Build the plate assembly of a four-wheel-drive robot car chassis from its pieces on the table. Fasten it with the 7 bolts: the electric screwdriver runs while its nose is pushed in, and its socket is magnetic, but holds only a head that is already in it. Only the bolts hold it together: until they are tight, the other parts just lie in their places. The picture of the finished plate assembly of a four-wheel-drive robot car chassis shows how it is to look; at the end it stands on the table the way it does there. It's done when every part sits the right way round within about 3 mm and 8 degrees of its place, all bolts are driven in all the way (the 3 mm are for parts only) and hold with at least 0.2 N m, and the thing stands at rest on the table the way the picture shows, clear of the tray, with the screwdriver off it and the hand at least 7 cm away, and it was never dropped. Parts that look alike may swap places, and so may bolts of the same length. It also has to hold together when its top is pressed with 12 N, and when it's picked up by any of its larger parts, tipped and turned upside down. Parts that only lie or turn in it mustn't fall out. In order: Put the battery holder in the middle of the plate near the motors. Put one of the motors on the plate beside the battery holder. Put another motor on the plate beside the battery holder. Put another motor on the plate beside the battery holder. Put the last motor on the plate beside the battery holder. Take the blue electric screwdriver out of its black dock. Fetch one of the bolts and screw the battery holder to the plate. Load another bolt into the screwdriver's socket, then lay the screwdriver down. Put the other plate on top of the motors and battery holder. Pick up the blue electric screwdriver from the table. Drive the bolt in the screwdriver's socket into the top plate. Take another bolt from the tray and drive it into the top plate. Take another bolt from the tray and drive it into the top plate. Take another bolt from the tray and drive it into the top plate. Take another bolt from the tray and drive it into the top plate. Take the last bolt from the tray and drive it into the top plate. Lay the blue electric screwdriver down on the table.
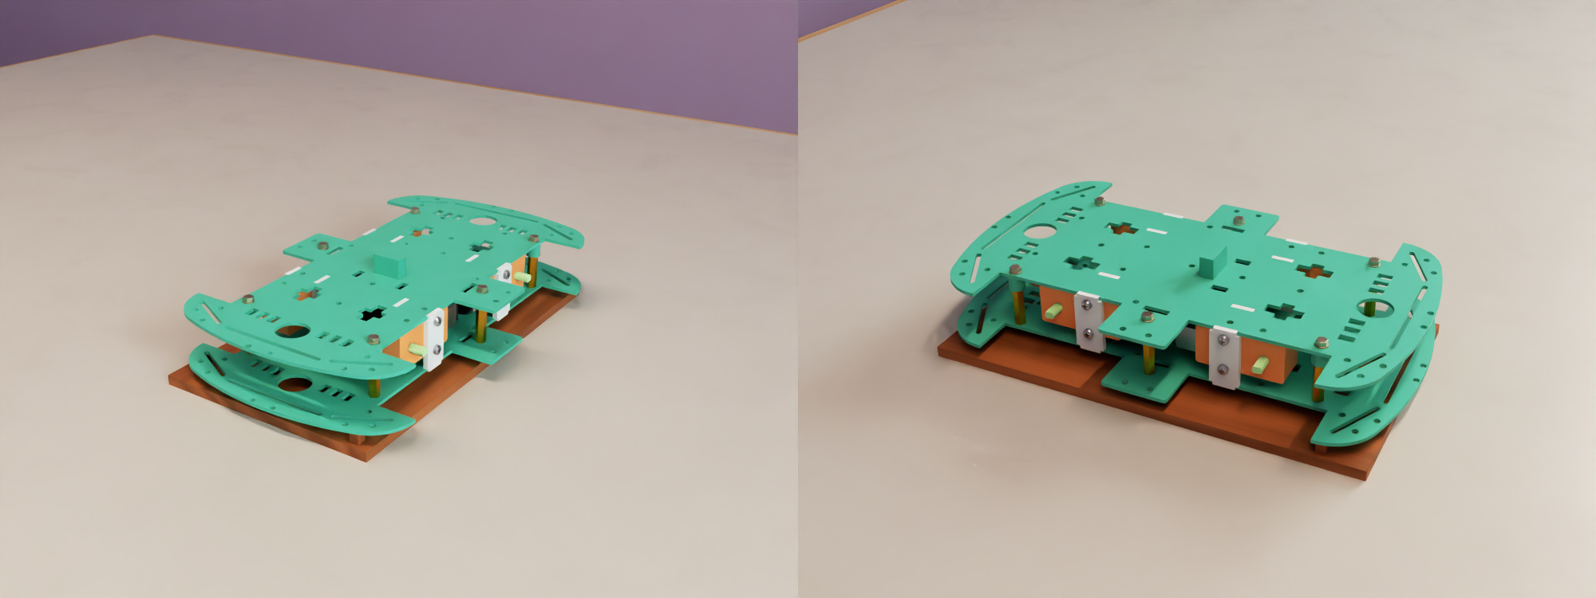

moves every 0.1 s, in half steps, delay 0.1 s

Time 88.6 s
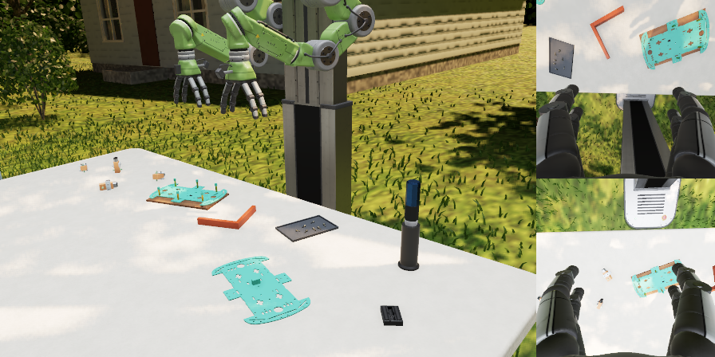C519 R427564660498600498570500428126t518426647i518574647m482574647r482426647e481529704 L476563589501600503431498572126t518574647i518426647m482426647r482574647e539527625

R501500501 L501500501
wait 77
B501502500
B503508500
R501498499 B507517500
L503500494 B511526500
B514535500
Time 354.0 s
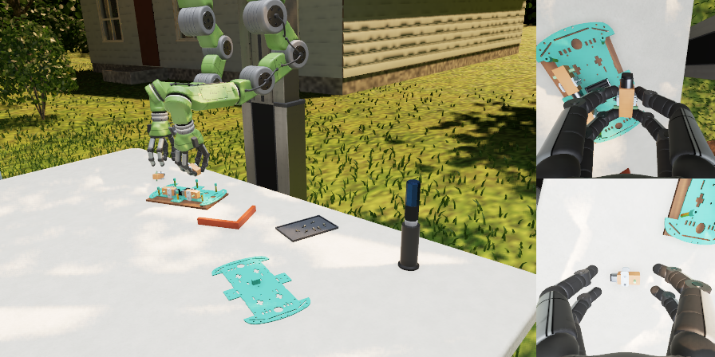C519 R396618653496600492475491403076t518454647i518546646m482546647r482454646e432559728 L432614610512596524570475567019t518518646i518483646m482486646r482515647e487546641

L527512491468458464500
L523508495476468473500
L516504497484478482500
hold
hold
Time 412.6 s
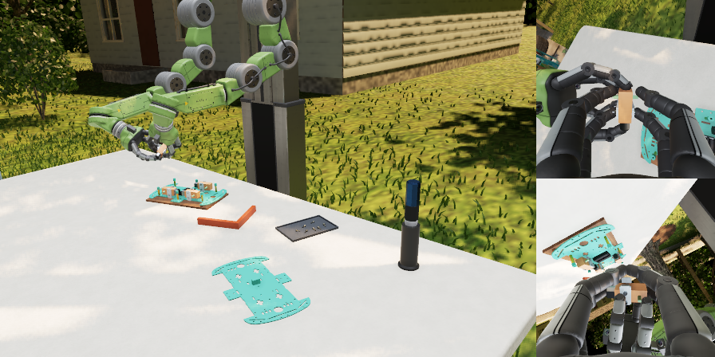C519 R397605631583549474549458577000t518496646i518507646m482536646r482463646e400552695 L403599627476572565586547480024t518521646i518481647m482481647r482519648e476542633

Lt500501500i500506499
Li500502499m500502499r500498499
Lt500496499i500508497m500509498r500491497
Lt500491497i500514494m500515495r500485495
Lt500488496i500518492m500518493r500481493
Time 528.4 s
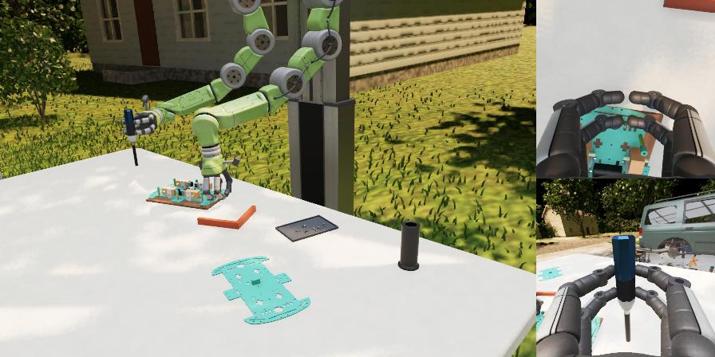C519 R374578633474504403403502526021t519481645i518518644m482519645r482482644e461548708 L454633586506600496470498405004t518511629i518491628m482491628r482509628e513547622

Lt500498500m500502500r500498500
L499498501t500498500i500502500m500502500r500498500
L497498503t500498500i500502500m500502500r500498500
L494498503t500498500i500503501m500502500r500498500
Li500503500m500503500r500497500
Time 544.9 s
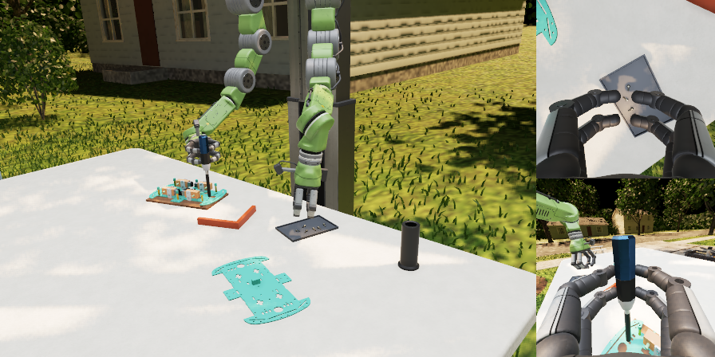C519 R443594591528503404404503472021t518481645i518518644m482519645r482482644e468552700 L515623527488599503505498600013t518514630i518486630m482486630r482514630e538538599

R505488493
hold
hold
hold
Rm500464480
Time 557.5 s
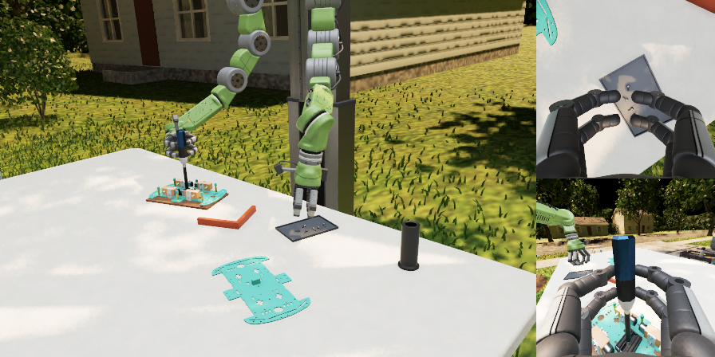C519 R423592605528503404404502472021t518481645i518518644m482519645r482482644e460551700 L515623527488599502505498600013t518514630i518486630m482486630r482514630e538538599

R500504500
R501502501
hold
R501502504
R500504503
R500506503
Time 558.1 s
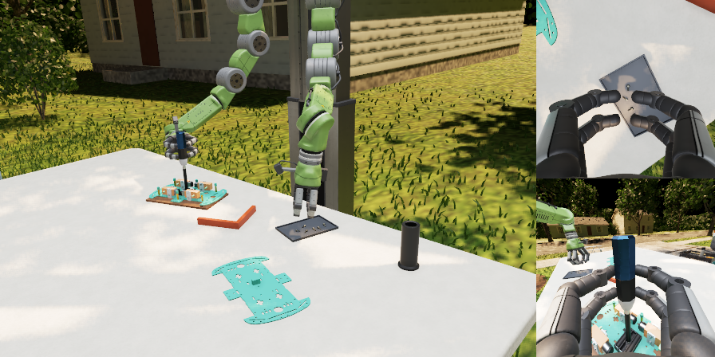C519 R423593604528503404404502472021t518481645i518518644m482519645r482482644e459551700 L515623527488599502505498600013t518514630i518486630m482486630r482514630e538538599

R501508504
R501508504
hold
hold
hold
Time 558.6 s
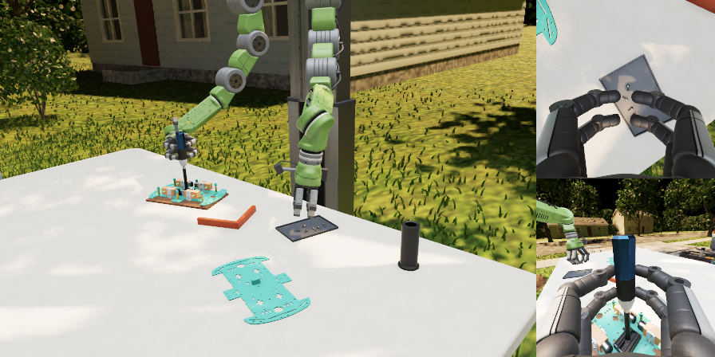C519 R422594604528502404404502472021t518481645i518518644m482518645r482482644e459551699 L515623527488599502505498600013t518514630i518486630m482486630r482514630e538538599

hold
hold
hold
hold
R504502502
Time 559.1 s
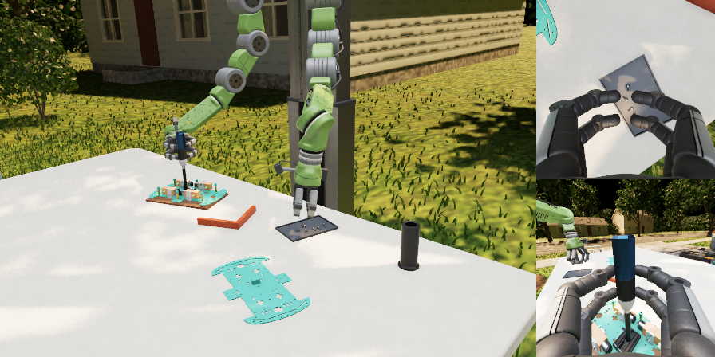C519 R422594605528503404404501472021t518481645i518518644m482518645r482482644e459551699 L515623527488599502505498600013t518514630i518486630m482486630r482514630e538538599

R504498502m500464480
R503494503
R501494504
hold
hold
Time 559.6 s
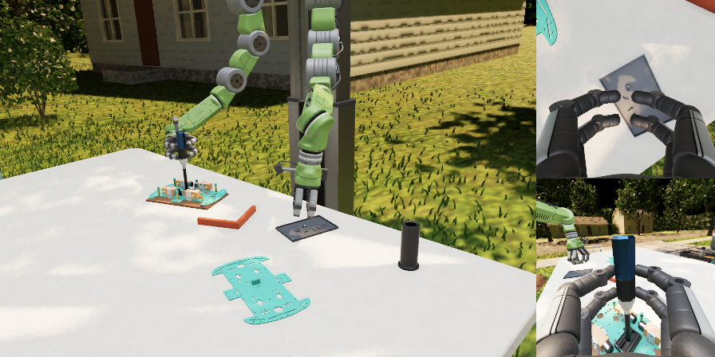C519 R423593605528503404404502472021t518481645i518518644m482518645r482482644e460551700 L515623527488599503505498600013t518514630i518486630m482486630r482514630e538538599

R501498501
R501500501
R501502501
R501504501
R501506501
R501508501
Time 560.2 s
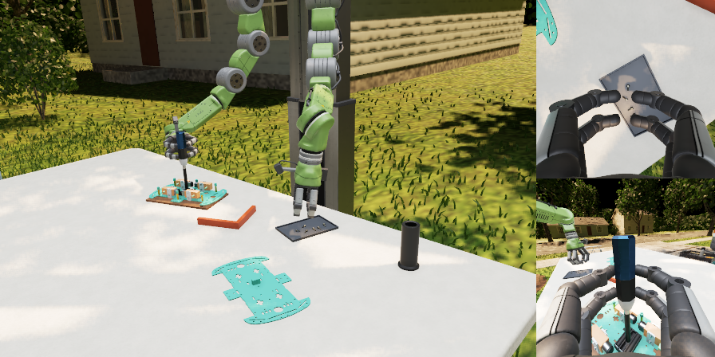C519 R423593604528503404404502472021t518481645i518518644m482518645r482482644e459551700 L515623527488599502505498600013t518514630i518486630m482486630r482514630e538538599

hold
hold
hold
hold
hold
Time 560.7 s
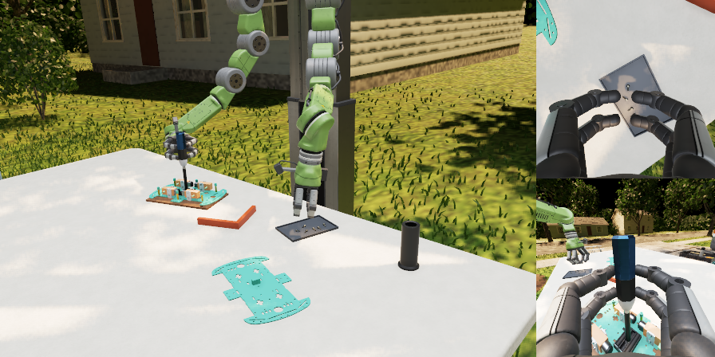C519 R422593604528503404404502472021t518481645i518518644m482518645r482482644e459551699 L515623527488599502505498600013t518514630i518486630m482486630r482514630e538538599

hold
hold
R501502504
R500506503
R500510503
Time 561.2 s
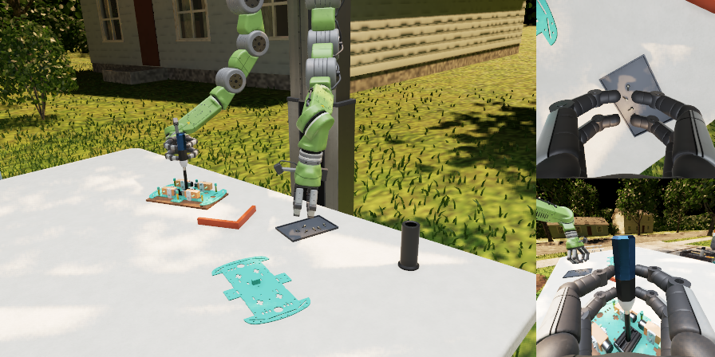C519 R423594604528503404404502472021t518481645i518518644m482518645r482482644e459552699 L515623527488599502505498600013t518514630i518486630m482486630r482514630e538538599

hold
hold
R503506503
hold
R503506503
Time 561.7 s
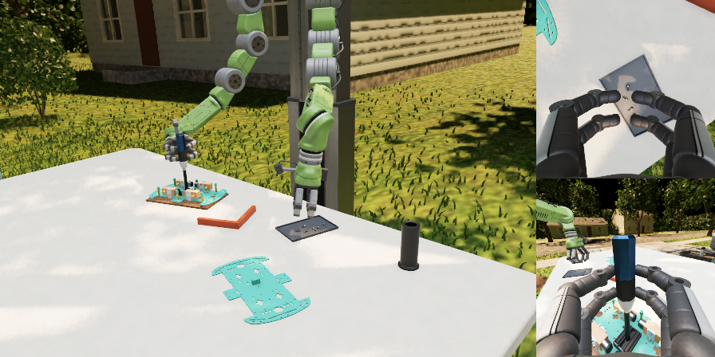C519 R422595604528503404404502472021t518481645i518518644m482518645r482482644e458552699 L515623527488599502505498600013t518514630i518486630m482486630r482514630e538538599

hold
R501508501
hold
R503506503
hold
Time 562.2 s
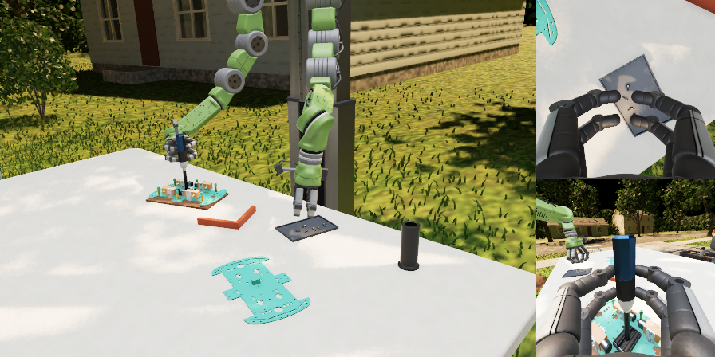C519 R422595604528503404404502472021t518481645i518518644m482518645r482482644e457552698 L515623527488599502505498600013t518514630i518486630m482486630r482514630e538538599

hold
R503508503
hold
hold
hold
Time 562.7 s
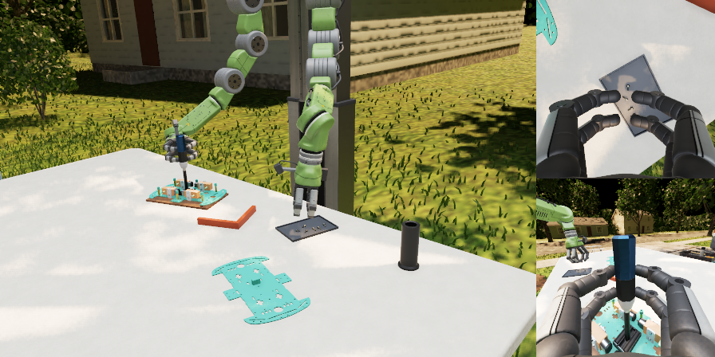C519 R422596604528503404404502472021t518481645i518518644m482518645r482482644e457552698 L515623527488599502505498600013t518514630i518486630m482486630r482514630e538538599

hold
R503508503
hold
hold
hold
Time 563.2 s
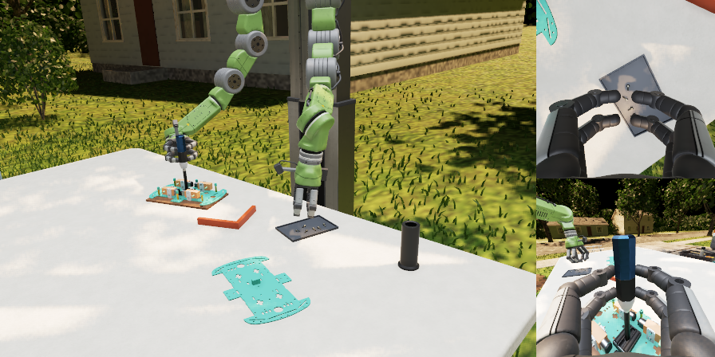C519 R422596604528503404404502472021t518481645i518518644m482518645r482482644e457552698 L515623527488599502505498600013t518514630i518486630m482486630r482514630e538538599

hold
hold
R503508503
hold
hold
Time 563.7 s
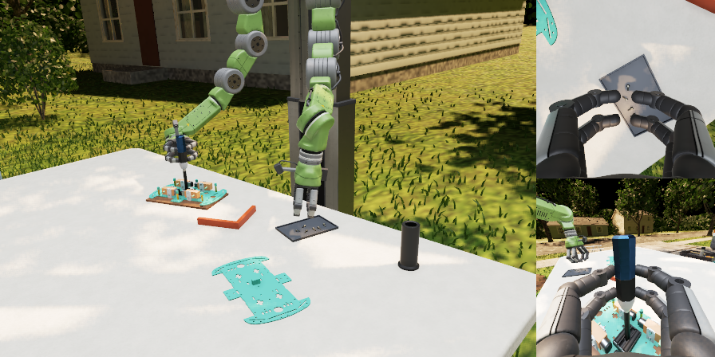C519 R422596604528503404404502472021t518481645i518518644m482518645r482482644e457552698 L515623527488599502505498600013t518514630i518486630m482486630r482514630e538538599

hold
Rt500522490i500463478m500462478r500534482
Rt500520491i500461476m500461476r500533483
Rt500522490i500463478m500462478
Ri500464479m500464479r500536480
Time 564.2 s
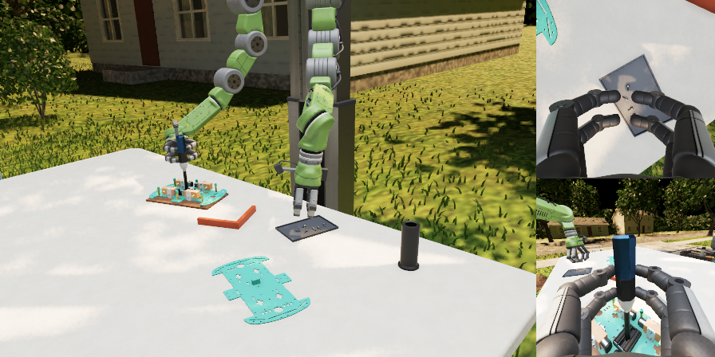C519 R422596604528503404404502472021t519481645i518518644m482518645r482481644e457552698 L515623527488599502505498600013t518514630i518486630m482486630r482514630e538538599

Rm500464480
hold
hold
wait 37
R503500503
R503490503
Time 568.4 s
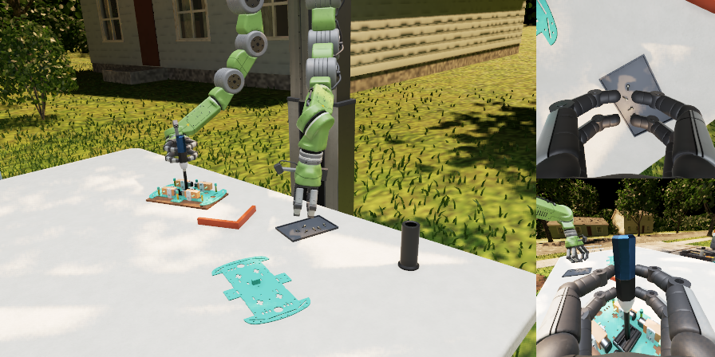C519 R422596604528503404404502472021t519481645i518518644m482518645r482481645e457552698 L515623527488599502505498600013t518514630i518486630m482486630r482514630e538538599

R503472503
R500456503
R496438504i500465480m500464480
R494440511500502500500
R476450522500510500500
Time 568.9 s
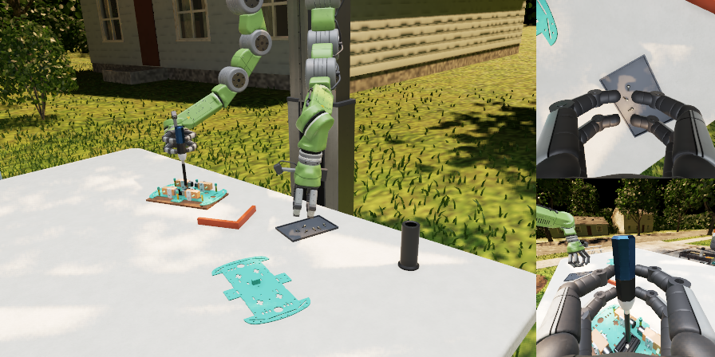C519 R422587605528504404404502472021t518481645i518518644m482518645r482482645e462551701 L515623527488599503505498600013t518514630i518486630m482486630r482514630e538538599

R455462533499516501500
R433478545497522500500
R417488554497528500500
R412496558499530499500
R411496559500532500500
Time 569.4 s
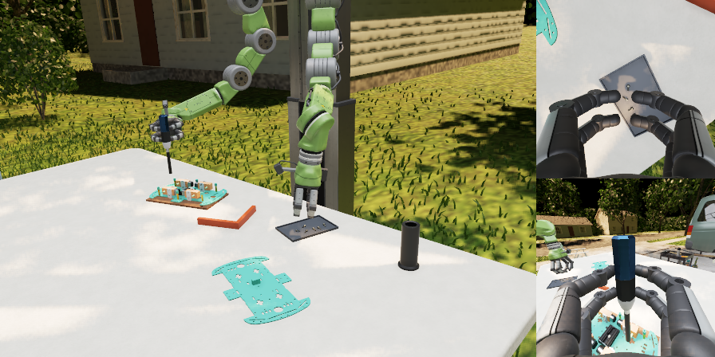C519 R406580615510503401401502490021t518481645i518518644m482518645r482482645e465550705 L515623527488599503505498600013t518514630i518486630m482486630r482514630e538538599

R411494557500532500500
R412494555500532500500
R414492551500532500500
R418492550500530500500
R437494541499522501500
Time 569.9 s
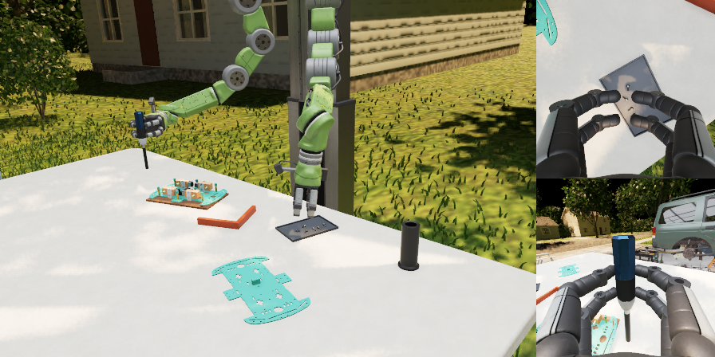C519 R383579628483503401401503517021t518481645i518518644m482518645r482482645e463550707 L515623527488599502505498600013t518514630i518486630m482486630r482514630e538538599

R459496529500516500500
R481498515
R494496505500504500500
hold
hold
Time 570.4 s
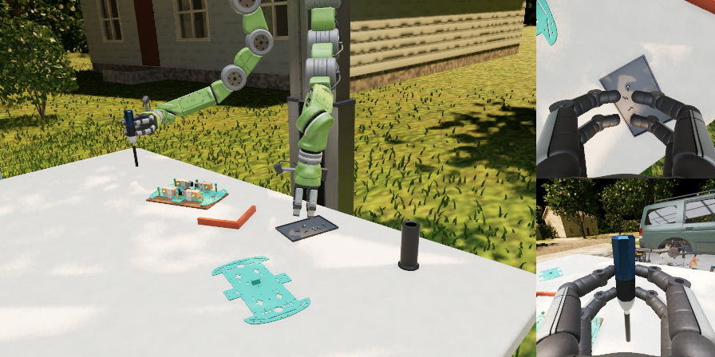C519 R374578633474503403403502526021t518481645i518518644m482518645r482482645e461550708 L515623527488599502505498600013t518514630i518486630m482486630r482514630e538538599

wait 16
Rt500524489
hold
hold
hold
hold
hold
hold
hold
hold
hold
hold
hold
hold
hold
hold
L497504503
L491512502
L483524505
L477534507
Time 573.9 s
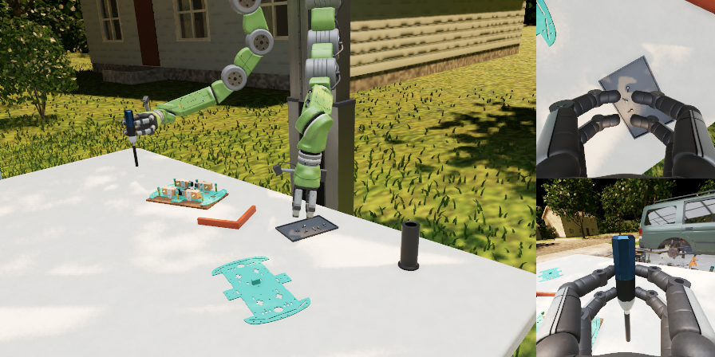C519 R374578633474503404404502526021t518481645i518518644m482518645r482482645e461550708 L514624527488599503505498600013t518514630i518486630m482486630r482514630e537539599

L476540509
L478540509
L486534505
L494526505
L498518504
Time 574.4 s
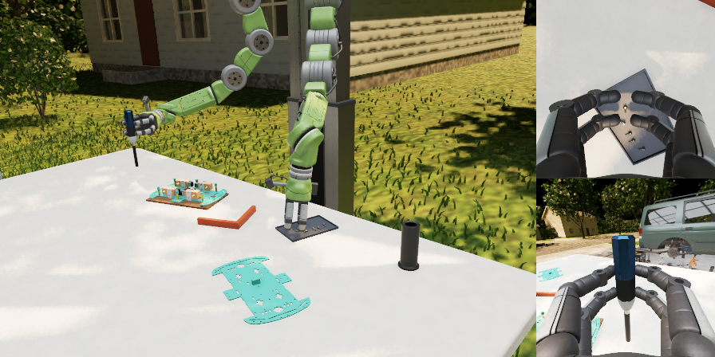C519 R374579633474503404404502526021t518481645i518518644m482518645r482482645e461550708 L509634528488599503505498600013t518514630i518486630m482486630r482514630e535540596

L500514503
L500510503
L500510506
hold
Lt500498500i500502500m500500502r500500502
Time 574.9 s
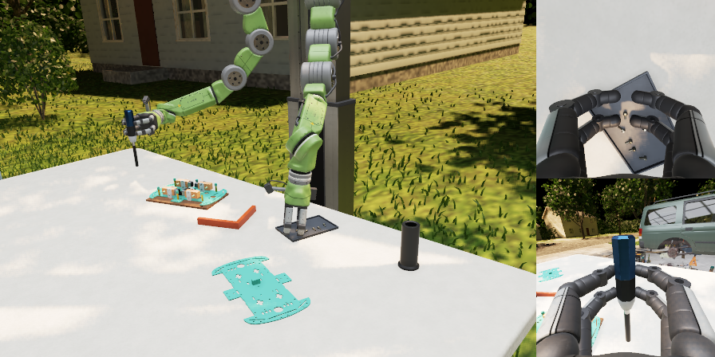C519 R374578633474503404404502526021t518481645i518518644m482518645r482482645e461550708 L508636528488599502505499600013t518514630i518486630m482486629r482514629e534541595

L501508504i500502499m500500501r500500501
Lt500496499i500505498m500503500r500497500
Lt500495497i500507496m500506498r500494498
Li500507497m500507498r500493498
Lt500497499i500505498
Lt500497500i500503499m500503500r500497500
